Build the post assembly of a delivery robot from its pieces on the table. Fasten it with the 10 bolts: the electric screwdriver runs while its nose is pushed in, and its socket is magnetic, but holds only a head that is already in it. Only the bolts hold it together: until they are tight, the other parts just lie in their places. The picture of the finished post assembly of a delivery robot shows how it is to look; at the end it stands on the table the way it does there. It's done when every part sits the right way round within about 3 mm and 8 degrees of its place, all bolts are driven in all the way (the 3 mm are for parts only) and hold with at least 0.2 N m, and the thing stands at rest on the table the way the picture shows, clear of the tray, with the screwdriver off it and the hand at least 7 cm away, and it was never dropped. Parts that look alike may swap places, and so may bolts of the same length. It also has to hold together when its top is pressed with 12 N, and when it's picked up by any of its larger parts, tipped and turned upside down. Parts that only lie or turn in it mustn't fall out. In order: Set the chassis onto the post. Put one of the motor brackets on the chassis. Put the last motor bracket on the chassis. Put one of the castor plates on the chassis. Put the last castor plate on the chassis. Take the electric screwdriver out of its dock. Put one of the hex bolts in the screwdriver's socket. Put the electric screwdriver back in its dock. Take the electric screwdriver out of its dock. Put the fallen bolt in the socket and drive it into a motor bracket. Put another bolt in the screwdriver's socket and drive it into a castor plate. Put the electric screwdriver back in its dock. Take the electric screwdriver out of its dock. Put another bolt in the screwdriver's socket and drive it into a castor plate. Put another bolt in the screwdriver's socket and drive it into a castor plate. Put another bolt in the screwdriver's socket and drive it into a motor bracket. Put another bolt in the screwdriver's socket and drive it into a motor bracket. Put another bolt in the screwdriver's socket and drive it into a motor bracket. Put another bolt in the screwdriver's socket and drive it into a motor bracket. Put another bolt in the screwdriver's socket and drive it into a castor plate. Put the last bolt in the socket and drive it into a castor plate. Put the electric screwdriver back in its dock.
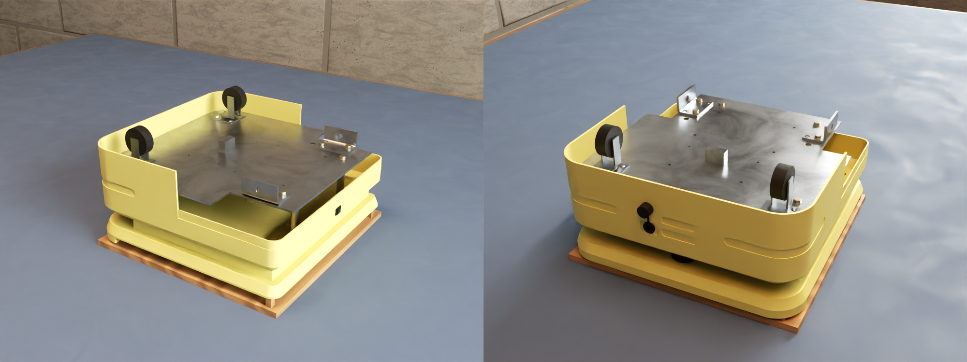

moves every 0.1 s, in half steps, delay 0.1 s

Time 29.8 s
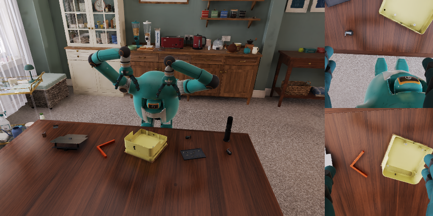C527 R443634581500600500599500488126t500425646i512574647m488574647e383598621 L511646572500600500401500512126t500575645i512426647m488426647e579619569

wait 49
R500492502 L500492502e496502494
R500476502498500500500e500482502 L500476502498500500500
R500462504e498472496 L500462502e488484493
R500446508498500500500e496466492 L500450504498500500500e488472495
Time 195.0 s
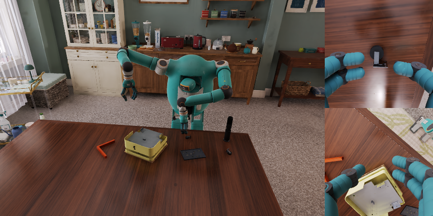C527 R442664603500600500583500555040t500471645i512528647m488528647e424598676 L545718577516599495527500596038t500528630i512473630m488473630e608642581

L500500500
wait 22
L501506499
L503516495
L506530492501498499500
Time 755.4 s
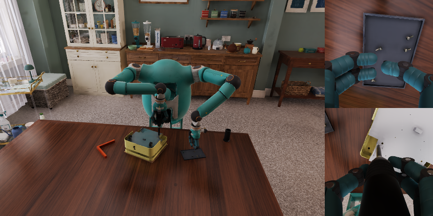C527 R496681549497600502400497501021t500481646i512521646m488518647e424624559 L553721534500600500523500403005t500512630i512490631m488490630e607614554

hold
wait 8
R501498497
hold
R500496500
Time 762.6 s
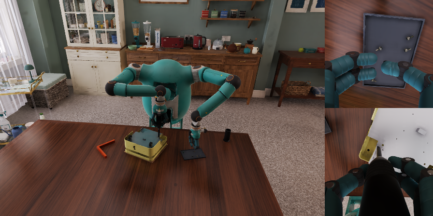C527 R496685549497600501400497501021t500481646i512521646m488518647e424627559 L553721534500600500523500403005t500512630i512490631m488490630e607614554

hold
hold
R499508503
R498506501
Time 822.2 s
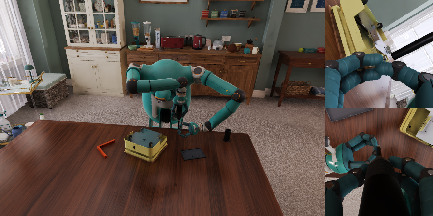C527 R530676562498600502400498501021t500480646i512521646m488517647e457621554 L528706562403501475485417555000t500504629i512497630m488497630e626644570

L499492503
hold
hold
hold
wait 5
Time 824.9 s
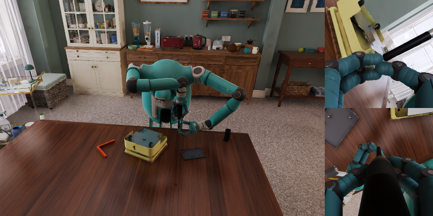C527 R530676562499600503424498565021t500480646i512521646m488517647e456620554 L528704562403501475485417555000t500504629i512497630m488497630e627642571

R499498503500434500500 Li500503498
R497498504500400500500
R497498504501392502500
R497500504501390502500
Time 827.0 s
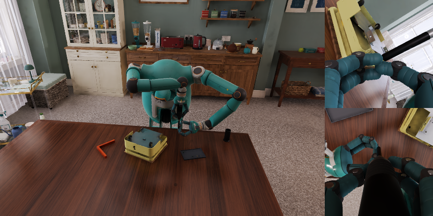C527 R530676562497600501400497501021t500481646i512521646m488517647e457620554 L528704562403501475486418555000t500504629i512497631m488497630e627642571

L497520499
Li500500499
L500506500t500499499i500501500m500501499
Lt500498499
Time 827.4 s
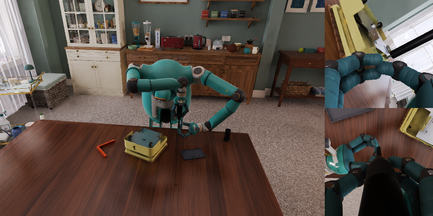C527 R530676562497600502400497501021t500480646i512521646m488517647e457620554 L528707562403501475485417555000t500505629i512497630m488496631e626644570

hold
Lt500499499
hold
hold
hold
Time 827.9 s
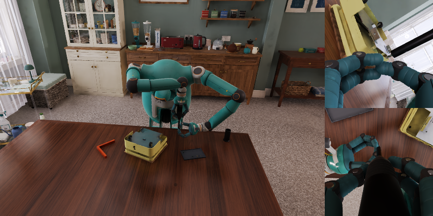C527 R530676562497600501400497501021t500480646i512521646m488517647e457620554 L528707562403501475485417555000t500504629i512497630m488496630e626644570

hold
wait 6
R500496500 L503500501
R500492500 L513500503t500502500i500497500m500499500e500494500
R500482500 L527502504t500505500i500494500m500495500
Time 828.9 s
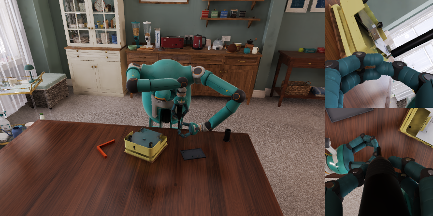C527 R530676562497600502400497501021t500480646i512521646m488517647e457620555 L529707562403501475485417554000t500505629i512497630m488496630e626644570

R500466500 L544504498501496502500t500507501i500493501m500493501e525494527
R496450500 L552506482505488502500m500495501
R483438497 L539502449510478502500m500497500
R462444492 L519498423513468504500t500501500i500498500
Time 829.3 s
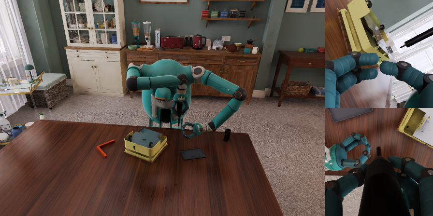C527 R530669562498600501400498501021t500480646i512521646m488517647e457616555 L537708561404501471484416552003t500511630i512491631m488491631e630643575

R436474485 L509498412515464503500i500499500
R415502483 L510498410515464503500
R406514483 L515498411516464505500
R408516482 L522502412517462507500e494504492
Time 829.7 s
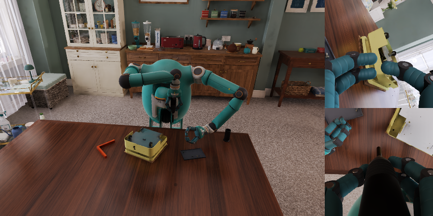C527 R517663560498600501400498501021t500480646i512521646m488517647e444614555 L541708542414503449475411538005t500512629i512490631m488490631e631643576

R417524482 L528500414518460509500
R434532485 L532500414518458509500
R466536491 L535502415521456510500
R490538498 L538504416522456513500e489504488
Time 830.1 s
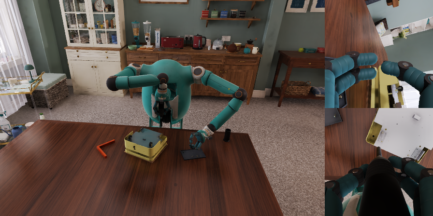C527 R498669556498600501400498501021t500480646i512521646m488517647e425619558 L547708522433506426472405517005t500512629i512490631m488490631e630644575

R500530500 L544506419523452515500
R502518499 L548508423526450516500
L548510431527448518500
L546514441528448519500e481498481
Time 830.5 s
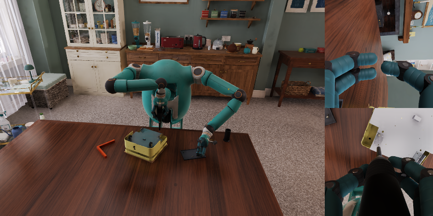C527 R497676555497600501400497501021t500480646i512521646m488517647e424623558 L557709503461516409482402491005t500512629i512490631m488490631e627645572

L545516452531450520500
L543514462532450522500
L539516475532450522500
L533514485532450522500
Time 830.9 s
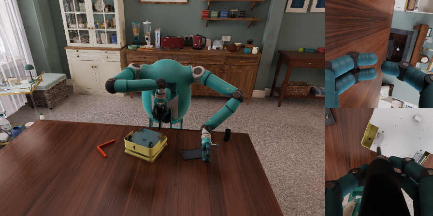C527 R497676555497600502400497501021t500480646i512521646m488517647e424623558 L568713492493533406506406466005t500512629i512490631m488490631e624644568

L525510496532452524500
L517506507533454526500
L508504516534456527500
L498502523535456529500e486478482
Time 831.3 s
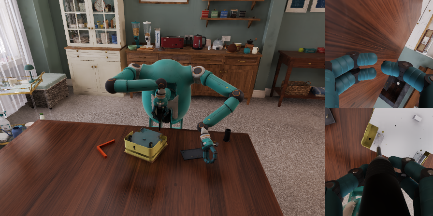C527 R497676555497600501400497501021t500480646i512521646m488517647e424623558 L575716491517556419537420453005t500512629i512490631m488490631e621642565

L488502533537458528500
L479502538537460528500
L466506544540460529500
L457510551540462529500
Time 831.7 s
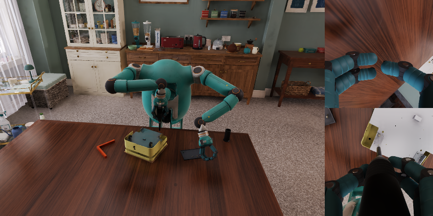C527 R497676555497600501400497501021t500480646i512521646m488517647e424623558 L572717498524579444568445451005t500512629i512490631m488490631e618638562

L448510556541464531500
L440508558541466531500
L437506557540468529500
L440506553539472527500
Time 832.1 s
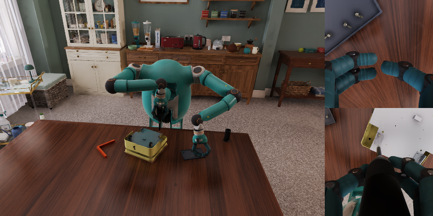C527 R497676555497600501400497501021t500480646i512521646m488517647e424623558 L561719511515596477589477462005t500512629i512490631m488490631e614640559

L455504539529480521500
L470502524518488513500
L486500512
hold
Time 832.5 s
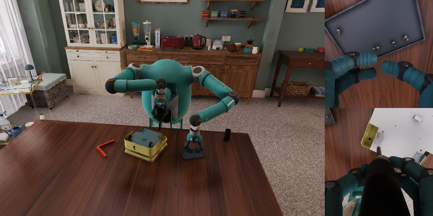C527 R497676555497600501400497501021t500480646i512521646m488517647e424623558 L550720520501600500597499474005t500512629i512490631m488490631e611643558

hold
hold
hold
hold
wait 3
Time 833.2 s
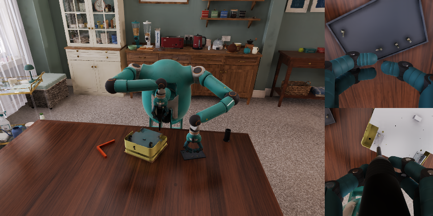C527 R497676555497600501400497501021t500480646i512521646m488517647e424623558 L550720521501600500597499474005t500512629i512490631m488490631e611643558

hold
R500500500
R500504500
R501510502
R501516502
R500518500
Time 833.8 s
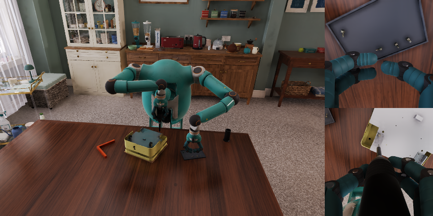C527 R497678556497600502400497501021t500480646i512521646m488517647e424623558 L550720521501600500597499474005t500512629i512490631m488490631e611643558

R502516499
R503510501
R500506500
hold
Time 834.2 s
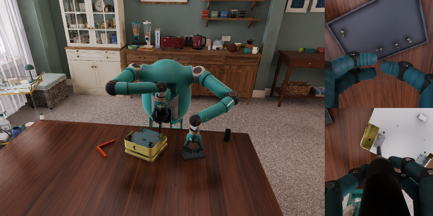C527 R498681556497600502400497501021t500480646i512521646m488517647e424626558 L550720521501600500597499474005t500512629i512490631m488490631e611643558

hold
R500498500
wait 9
R498498501
hold
hold
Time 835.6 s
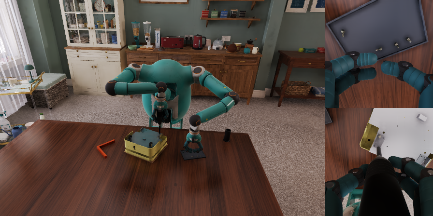C527 R497682556497600501400497501021t500480646i512521646m488517647e424626558 L550720521501600500597499474005t500512629i512490631m488490631e611643558

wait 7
R501502497
R501506497
hold
hold
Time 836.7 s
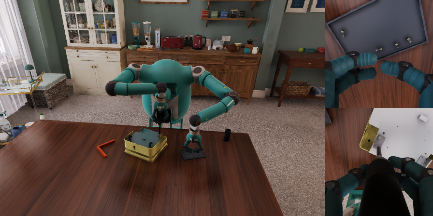C527 R497683555497600502400497501021t500480646i512521646m488517647e424627558 L550720521501600500597499474005t500512629i512490631m488490631e611643558

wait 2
R500498500
R500502500
R500506500
R500510500
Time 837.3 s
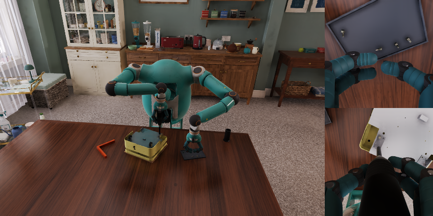C527 R497683555497600502400497501021t500481646i512521646m488517647e424627558 L550720521501600500597499474005t500512629i512490631m488490631e611643558

R498512501
hold
hold
R498506501
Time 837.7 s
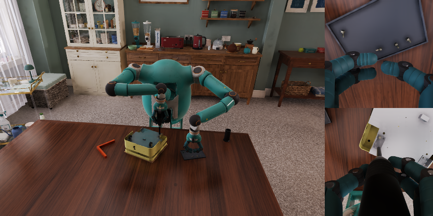C527 R497684555497600501400497501021t500481646i512521646m488517647e424627558 L550720521501600500597499474005t500512629i512490631m488490631e611643558

R498508501
hold
hold
R498508501
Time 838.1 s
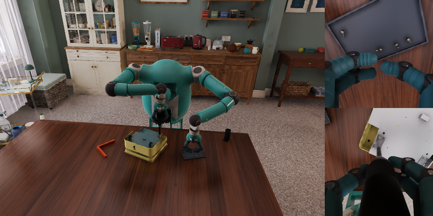C527 R497684555498600501400498501021t500481646i512521646m488517647e424628558 L550720521501600500597499474005t500512629i512490631m488490631e611643558

hold
R498508501
hold
R498508501
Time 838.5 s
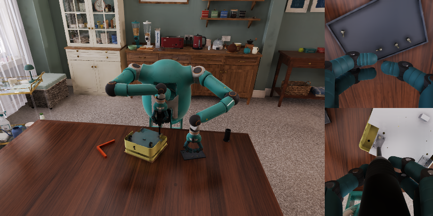C527 R497684556498600501400498501021t500481646i512521646m488517647e424628559 L550720521501600500597499474005t500512629i512490631m488490631e611643558

R498510501
hold
hold
hold
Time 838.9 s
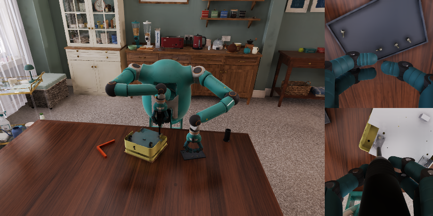C527 R497685556498600501400498501021t500481646i512521646m488517647e424628559 L550720521501600500597499474005t500512629i512490631m488490631e611643558

hold
R498510501
hold
hold
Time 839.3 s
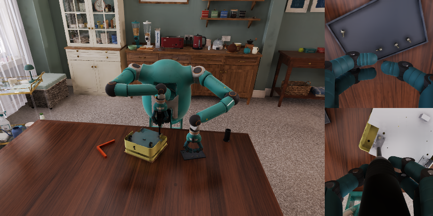C527 R497685556498600501400498501021t500481646i512521646m488517647e424628559 L550720521501600500597499474005t500512629i512490631m488490631e611643558

hold
hold
hold
R498510501
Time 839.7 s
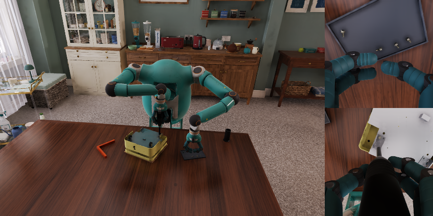C527 R497685556498600501400498501021t500481646i512521646m488517647e424628559 L550720521501600500597499474005t500512629i512490631m488490631e611643558

hold
hold
hold
hold
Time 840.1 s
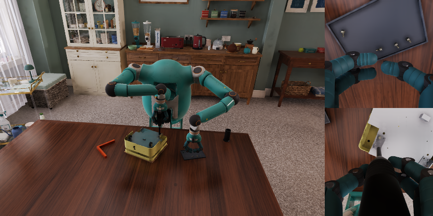C527 R497685556498600501400498501021t500481646i512521646m488517647e424628559 L550720521501600500597499474005t500512629i512490631m488490631e611643558

R498510501
hold
hold
L500500500
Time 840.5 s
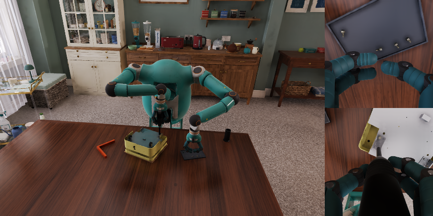C527 R497685556498600501400498501021t500481646i512521646m488517647e424628559 L550720521501600500597499474005t500512629i512490631m488490631e611643558

hold
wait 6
Re501532502
hold
Rm500480491
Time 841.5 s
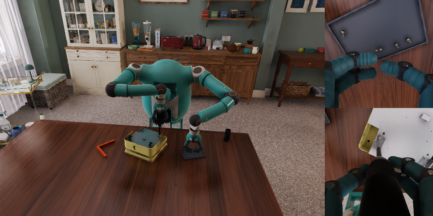C527 R497685556498600501400498501021t500480646i512521646m488517647e424630559 L550720521501600500597499474005t500512629i512490631m488490631e611643558

hold
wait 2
R500506500
R500502500
R500494500
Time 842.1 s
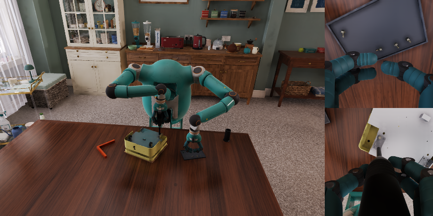C527 R497685556498600501400498501021t500481646i512521646m488517647e424632559 L550720521501600500597499474005t500512629i512490631m488490631e611643558

R500490500
R498486501
R498468501
R501452502
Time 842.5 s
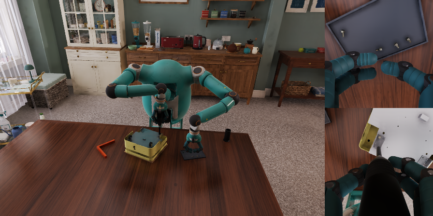C527 R497683555497600501400497501021t500480646i512521646m488517647e424630558 L550720521501600500597499474005t500512629i512490631m488490631e611643558

R501452502
R502464499
R502480499
R500492500
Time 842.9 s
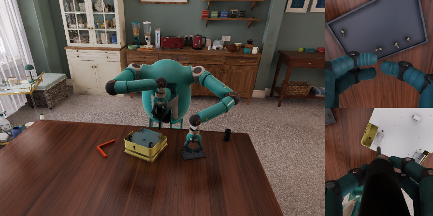C527 R497674556497600501400497501021t500480646i512521646m488517647e424625558 L550720521501600500597499474005t500512629i512490631m488490631e611643558

hold
hold
hold
hold
hold
hold
hold
R500498500
hold
hold
hold
hold
hold
hold
hold
hold
hold
hold
hold
Ri500471486
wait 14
L500506500495496503500
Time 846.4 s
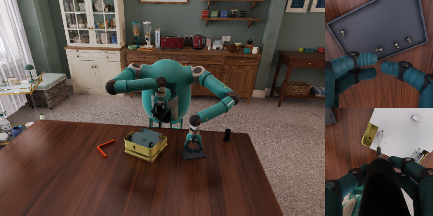C527 R497673556497600501400497501021t500480646i512521646m488517647e425624558 L550720521501600500597499474005t500512629i512490631m488490631e611643558

L500514500487492505500
L500526500483490506500
L499538498481488507500
L500538500487492505500
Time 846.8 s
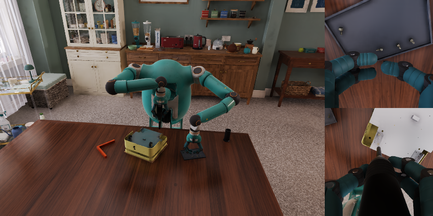C527 R497673556497600501400497501021t500480646i512521646m488517647e425624558 L550723520498600492598500479005t500512629i512490631m488490631e614645560

L500526500
L500516500
L500512500
L501508502
